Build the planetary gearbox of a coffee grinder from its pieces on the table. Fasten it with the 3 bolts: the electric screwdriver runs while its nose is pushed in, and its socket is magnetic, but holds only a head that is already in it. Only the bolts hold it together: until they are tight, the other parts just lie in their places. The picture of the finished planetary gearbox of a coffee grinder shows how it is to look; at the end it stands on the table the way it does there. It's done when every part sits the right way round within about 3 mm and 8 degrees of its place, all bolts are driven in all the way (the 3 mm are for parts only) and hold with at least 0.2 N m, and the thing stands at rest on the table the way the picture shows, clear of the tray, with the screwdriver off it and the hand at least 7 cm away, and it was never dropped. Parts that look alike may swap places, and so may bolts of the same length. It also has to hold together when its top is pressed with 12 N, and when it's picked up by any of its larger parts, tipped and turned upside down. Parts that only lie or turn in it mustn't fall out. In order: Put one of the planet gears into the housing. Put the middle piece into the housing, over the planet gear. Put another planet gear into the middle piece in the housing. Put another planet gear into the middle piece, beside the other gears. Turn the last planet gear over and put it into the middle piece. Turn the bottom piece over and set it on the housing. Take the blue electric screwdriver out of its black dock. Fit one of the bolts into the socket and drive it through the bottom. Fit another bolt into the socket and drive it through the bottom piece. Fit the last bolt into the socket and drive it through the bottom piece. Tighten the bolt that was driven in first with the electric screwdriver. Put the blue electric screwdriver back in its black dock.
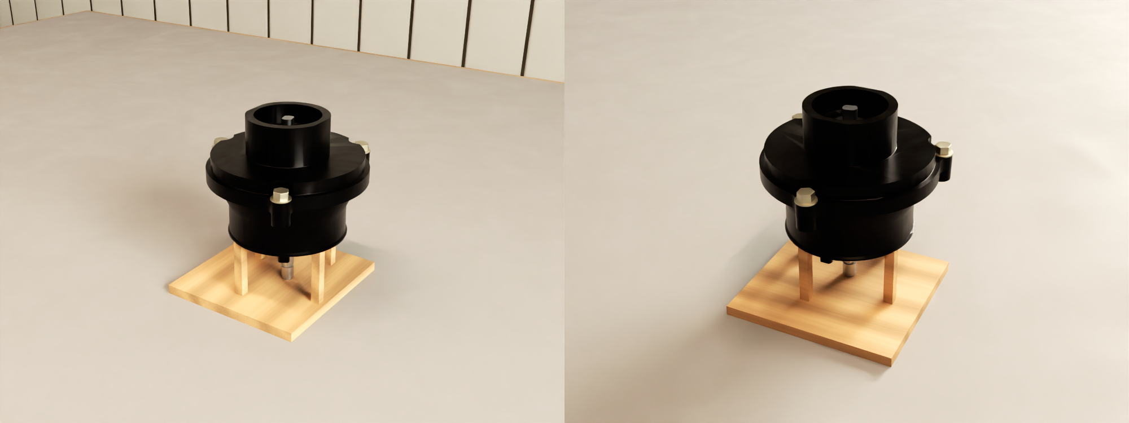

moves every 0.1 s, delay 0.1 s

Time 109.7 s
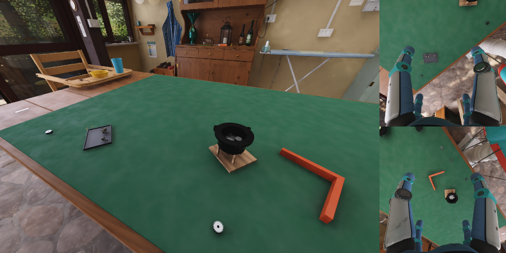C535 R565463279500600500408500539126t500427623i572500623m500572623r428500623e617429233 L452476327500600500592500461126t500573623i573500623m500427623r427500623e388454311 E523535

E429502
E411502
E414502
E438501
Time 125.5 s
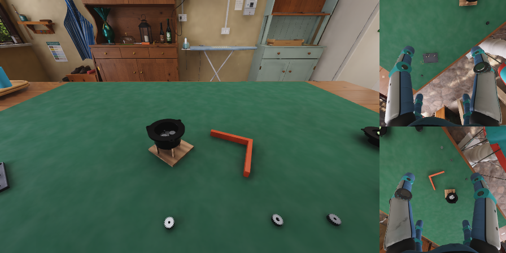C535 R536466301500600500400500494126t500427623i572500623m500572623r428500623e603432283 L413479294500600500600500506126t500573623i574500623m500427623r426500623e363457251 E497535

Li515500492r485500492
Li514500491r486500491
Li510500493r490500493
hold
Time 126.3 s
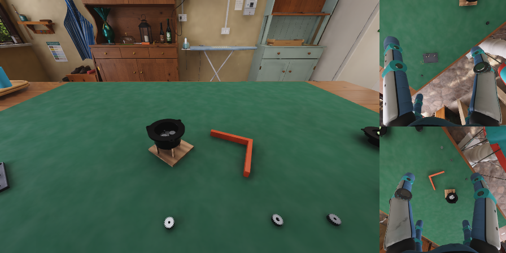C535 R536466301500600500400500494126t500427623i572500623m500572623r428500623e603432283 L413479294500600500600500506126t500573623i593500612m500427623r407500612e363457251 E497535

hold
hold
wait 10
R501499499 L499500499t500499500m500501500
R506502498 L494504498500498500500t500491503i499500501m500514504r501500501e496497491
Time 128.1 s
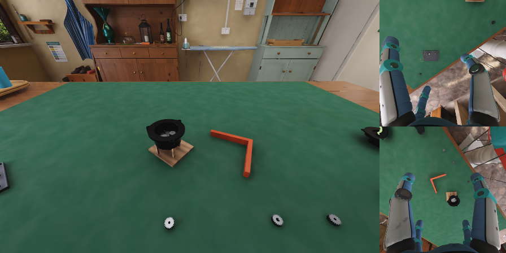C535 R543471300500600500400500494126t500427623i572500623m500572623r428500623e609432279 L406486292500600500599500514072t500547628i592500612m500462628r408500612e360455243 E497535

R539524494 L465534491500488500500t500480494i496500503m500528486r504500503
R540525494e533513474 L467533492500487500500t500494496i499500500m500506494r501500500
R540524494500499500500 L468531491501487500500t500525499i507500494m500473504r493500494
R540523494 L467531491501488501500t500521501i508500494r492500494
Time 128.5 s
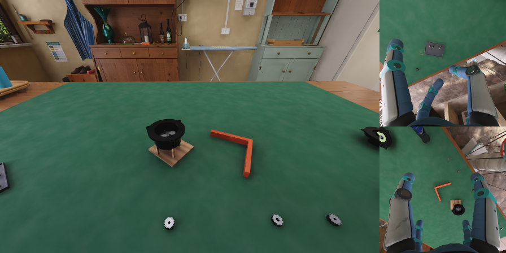C535 R560482297500600500400500494126t500427623i572500623m500572623r428500623e624437269 L391501289501600500594499533022t500527622i588500614m500491617r412500614e356453227 E497535

R542524494 L466532491500488501500t500497500m500485505
R543524494 L465534492500487500500t500485499m500498501
R544523493 L464536492500487500500t500498499m500506500
R542521493 L464536491500487500500t500499500m500505500
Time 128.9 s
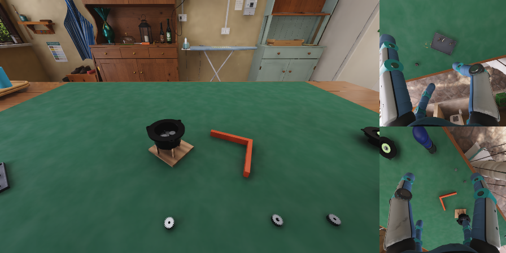C535 R577492295500600500400500493126t500427623i572500623m500572623r428500623e636443254 L377515286500600500588500548051t500534624i596500609m500469623r404500609e355451218 E497535

R541519494 L465535491500487500500t500492500m500505500
R543513494 L466535492500488501500t500488500m500505500
R546506493 L467535493501488501500t500487500m500505500
R547501493 L466534492501487500500t500494500m500505500
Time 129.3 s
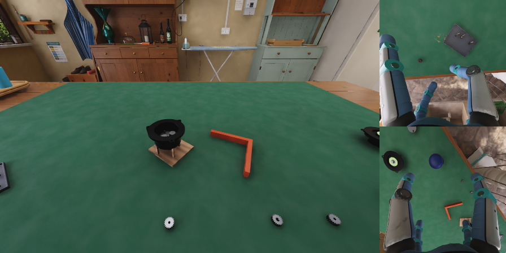C535 R598501292500600500400500493126t500427623i572500623m500572623r428500623e643446237 L360534282500600499575500566037t500526623i596500609m500475623r404500609e355452216 E497535

R547498494 L466533491500487500500t500499499m500502499
R547497494 L465533490500488500500t500491496i498500502m500515494r502500502
R547498493500499499500 L466532490500488501500t500482491i495500504m500525486r505500504
R546499492e500502479 L471531491500489501500t500476487i495500504m500532479r505500504
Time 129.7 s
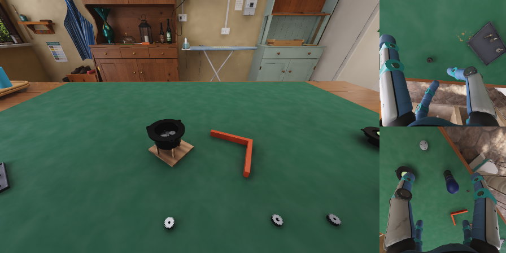C535 R619501289500600500400500493126t500427623i572500623m500572623r428500623e644445223 L344549278501600500561500579020t500518621i596500609m500485621r404500609e354457217 E497535

R545502492 L478528493500491500500t500483490i495500504m500522485r505500504e498515508
R542509493 L486522496500494500500t500513507i504500497m500482510r496500497
R538518493 L492515499
R532530494 L496508498500499501500
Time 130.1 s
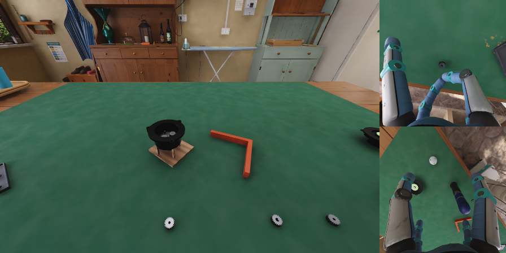C536 R638504286500600500400500491126t500427623i572500623m500572623r428500623e646445215 L338560272501600500550500587000t500508618i592500612m500498614r408500612e355464216 E497535

R526540495 Lt500504501
R522544497 Lr499500499
R519543499
R518543500 Lt500501500
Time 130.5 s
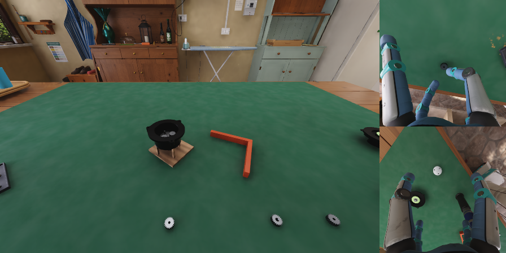C536 R652523284500600499400500491126t500427623i572500623m500572623r428500623e646445216 L337562272500600499549501587024t500518623i596500609m500481623r404500609e355466217 E497535

R518543499
R515540498
R511533497
R507522497
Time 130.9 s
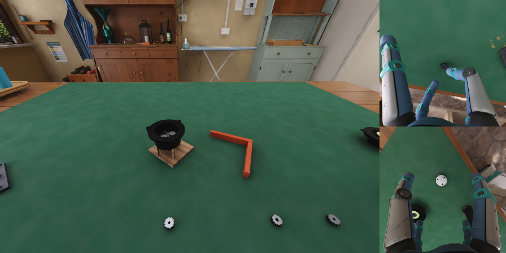C536 R659542284500600499400500491126t500427623i572500623m500572623r428500623e647448223 L337562272500600499549501587025t500519623i596500609m500480623r405500610e355465217 E497535

R503513498
R501505499
hold
hold
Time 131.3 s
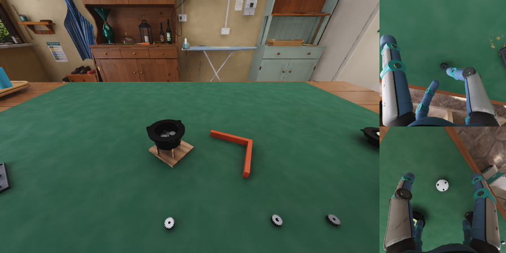C536 R660547283500600500400500491126t500427623i572500623m500572623r428500623e648450227 L337562272500600500549501587025t500519623i596500609m500480623r405500610e355465217 E497535

hold
hold
hold
hold
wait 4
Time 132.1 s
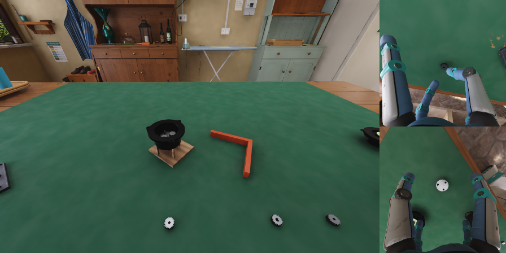C536 R660547283500600500400500491126t500427623i572500623m500572623r428500623e648450227 L337562272500600500549501587025t500519623i596500609m500480623r405500610e355465217 E497535

hold
hold
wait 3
L500500500500501500500
L501504501500503500500
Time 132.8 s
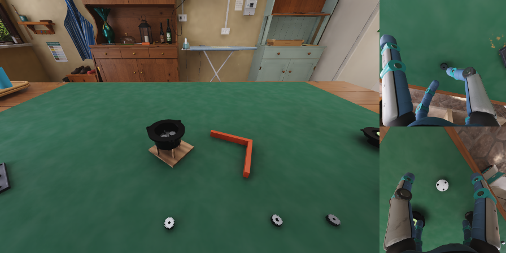C536 R660547283500600500400500491126t500427623i572500623m500572623r428500623e648450227 L337562272500600499550501587025t500519623i596500609m500480623r405500610e355465217 E497535

L501509502501504500500
L501513502501505499500
L501514501500504500500
L501512500500502500500
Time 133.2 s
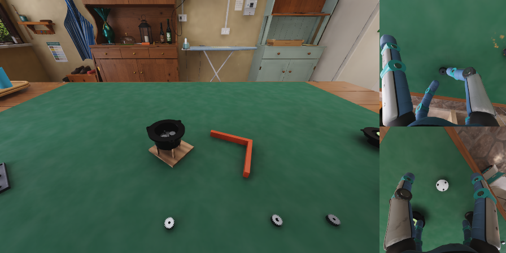C536 R660547283500600500400500491126t500427623i572500623m500572623r428500623e648450227 L337567273500600500555500583025t500519623i596500609m500480623r405500610e355469218 E497535

L501508500
L500505500
hold
L499499500
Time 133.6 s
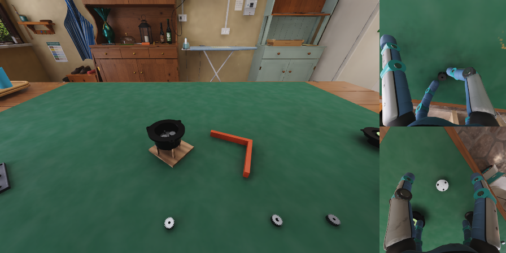C536 R660547283500600500400500491126t500427623i572500623m500572623r428500623e648450227 L337571273501600500556500583025t500519623i596500609m500480623r405500610e355472219 E497535

hold
hold
hold
hold
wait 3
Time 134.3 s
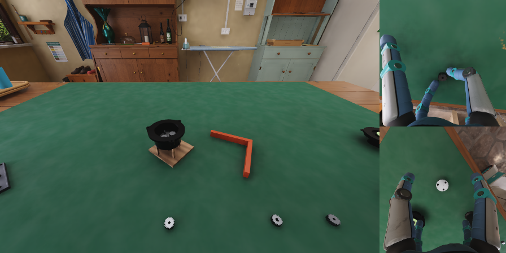C536 R660547283500600500400500491126t500427623i572500623m500572623r428500623e648450227 L337571273500600500556500583025t500519623i596500609m500480623r405500610e355472219 E497535

hold
hold
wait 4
Lt500499500m500502500
Lt500496500m500504500
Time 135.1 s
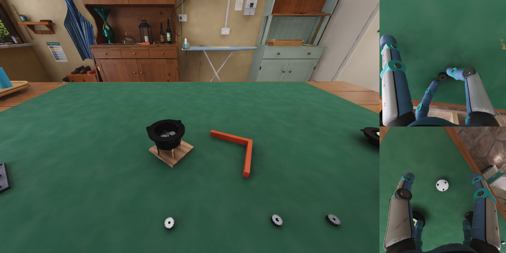C536 R660547283500600500400500491126t500427623i572500623m500572623r428500623e648450227 L337571273500600500556500583025t500519623i596500609m500480623r405500610e355472219 E497535

Lm500505500
Lt500496500m500505500
Lt500496500m500505500
Lt500496500m500505500
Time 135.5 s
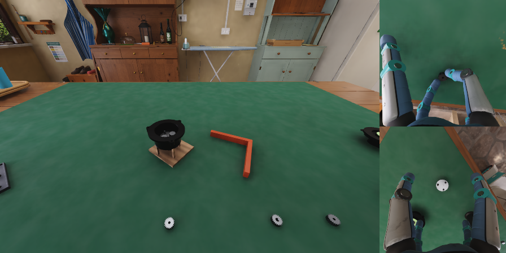C536 R660547283500600500400500491126t500427623i572500623m500572623r428500623e648450227 L337571273500600500556500583017t500515623i596500609m500484623r405500610e355472219 E497535

Lt500499500m500503499
Lt500495497i499500500m500510495r501500500
Lt500490494i497500503m500517490r503500502
Lt500487493i494500505m500519488r505500504
Lt500493496i494500504m500512493r504500503
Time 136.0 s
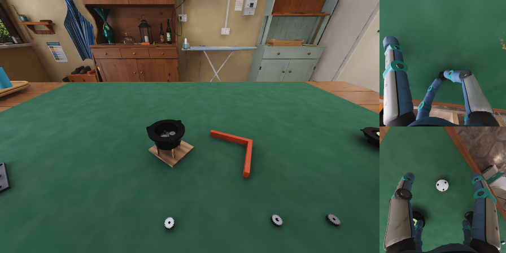C536 R660547283500600500400500491126t500427623i572500623m500572623r428500623e648450227 L337571273500600500556500583005t500510621i593500612m500491621r409500613e355472219 E497535

Lt500494497i495500504m500511494r502500502
L501499500t500493496i496500503m500512493r501500501
L501495500t500492496i495500503m500514492
L501491500t500491495i497500502m500515491r501500501
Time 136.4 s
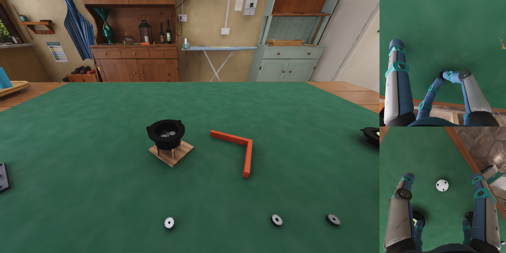C536 R660547283500600500400500491126t500427623i572500623m500572623r428500623e648450227 L337571273500600500556500583005t500510621i587500616m500491621r413500616e355472219 E497535

L500489500i498500501
L500491500i497500502r502500501
hold
L500497499i497500502r501500501
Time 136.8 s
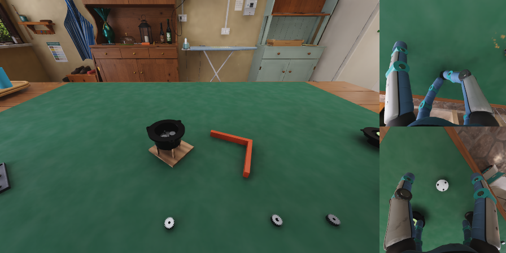C536 R660547283500600500400500491126t500427623i572500623m500572623r428500623e648450227 L337568273500600500556500583005t500511622i583500618m500492621r415500617e355470218 E497535

Lr503500502
hold
Lr501500501
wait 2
Lr499500499
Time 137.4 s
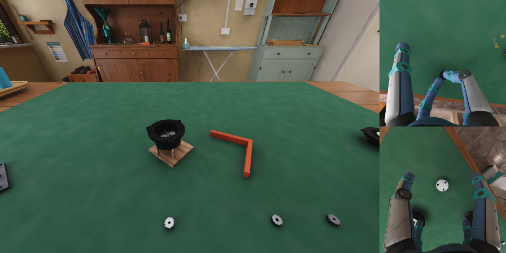C536 R660547283500600500400500491126t500427623i572500623m500572623r428500623e648450227 L337567273500600500556500583005t500511622i581500620m500492621r416500618e355469218 E497535

hold
hold
Lr502500501
Lr503500502
Lr504500502
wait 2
Lr502500501
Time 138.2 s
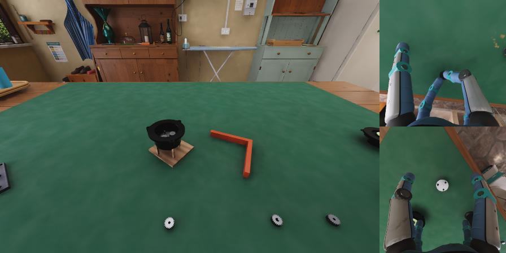C536 R660547283500600500400500491126t500427623i572500623m500572623r428500623e648450227 L337567273500600500556500583005t500511622i581500620m500492621r421500620e355469218 E497535

Lr503500501
hold
hold
Lr502500501
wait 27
